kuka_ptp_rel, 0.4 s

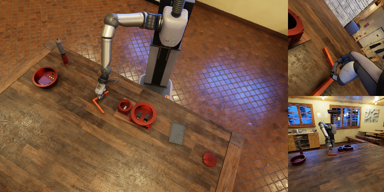R joints 123 52 6 90 39 15 -77, 526 -399 64, 3 0 -100, 95 -31 3, 0, tips 14 34 90, 16 44 91, 6 37 56, -8 35 50. Torso joints 774. Base. Camera 1140 -127 1168, -52 1 -85, -14 98 10

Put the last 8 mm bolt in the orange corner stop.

PTP_REL {A1 -7.32, A2 -0.18, A3 0.56, A4 -14.58, A5 -6.13, A6 -20.03, A7 -5.16}
